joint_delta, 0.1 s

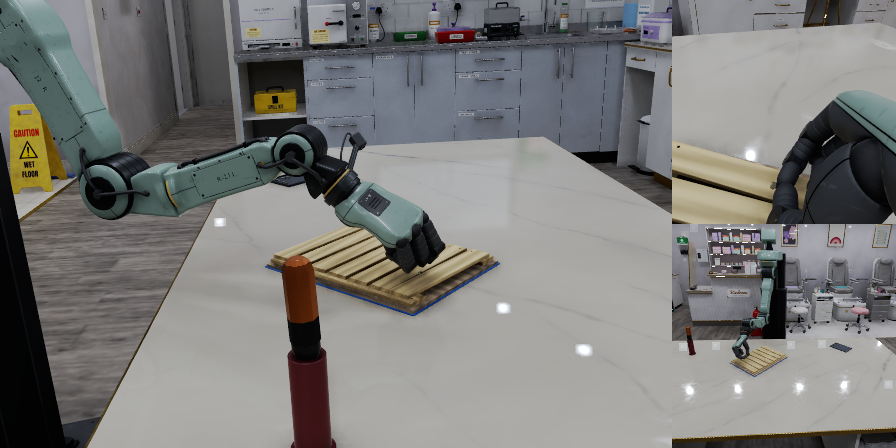R joints 4 19 89 1 -61 40, 759 0 42, 29 38 -88, 83 -56 3, 0, tips 22 49 128, 26 64 130, 8 53 80, -13 50 71. Torso joints 582. Base. Camera 870 -999 445, -23 92 -32, 97 22 -5

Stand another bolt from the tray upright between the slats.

R496503492497505504500t500501499i500498498m500500500r500499501 B500500500
